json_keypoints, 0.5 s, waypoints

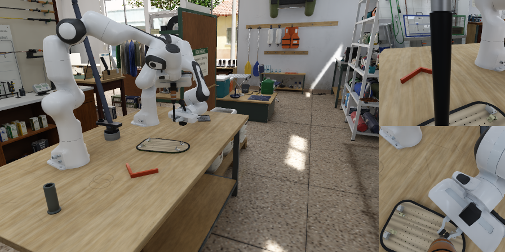R 443 47 341, -29 50 -81, 87 50 0, 33. L 444 59 157, -26 -96 -9, -97 26 0, 3. Camera 1134 -1221 605, -40 86 -32, 91 42 -2
{"right": {"points": [477.9, -12.8, 438.8, 419.7, 34.3, 341.3, 465.3, 60.7, 341.1]}, "left": {"points": [474.3, 174.9, 168.6, 432.5, 62.4, 157.5, 454.6, 56.5, 157.4]}}

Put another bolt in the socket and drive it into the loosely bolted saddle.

{"right": {"points": [476.7, -11.8, 441.8, 423.0, 37.4, 344.1, 460.1, 58.8, 343.9]}, "left": {"points": [473.5, 175.4, 158.0, 431.2, 62.4, 157.6, 455.7, 56.0, 157.5]}}
